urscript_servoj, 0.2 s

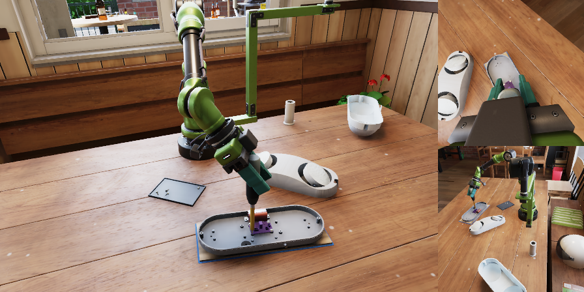R joints 11 25 -1 97 28 65 -116, 490 24 175, 30 53 -79, 87 -50 0, 35. Camera 967 -203 556, -84 24 -49, 30 95 -5
servoj([0.1926, 0.4315, -0.0237, 1.6887, 0.4884, 1.1322, -2.0209])
rq_move(161)

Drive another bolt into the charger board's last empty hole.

servoj([0.1921, 0.4322, -0.0224, 1.6946, 0.4922, 1.1254, -2.0224])
rq_move(255)
